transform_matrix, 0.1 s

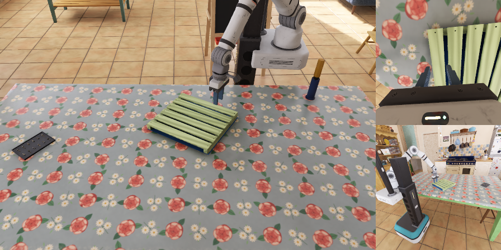R -308 -445 842, 0 0 -100, -45 -89 0, 41. Base. Camera -348 -1639 1672, -7 77 -64, 100 9 0
matrix: 0.892 -0.452 0.001 -0.308 -0.452 -0.892 -0.004 -0.445 0.003 0.003 -1.000 0.842; gripper: 0.041
base: 0.000 0.000 0.000

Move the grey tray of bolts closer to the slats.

matrix: 0.892 -0.451 0.002 -0.309 -0.451 -0.892 -0.003 -0.445 0.003 0.001 -1.000 0.858
